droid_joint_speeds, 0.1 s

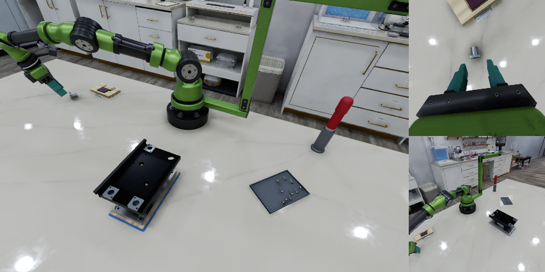R joints 58 69 -35 42 -19 109 -87, 136 -524 53, -33 17 -93, 45 89 0, 46. Camera 607 294 500, -70 -25 -67, -38 92 6

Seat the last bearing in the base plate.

[0.01, 0.03, 0.01, 0.03, 0.04, -0.07, 0.07, 0.52]
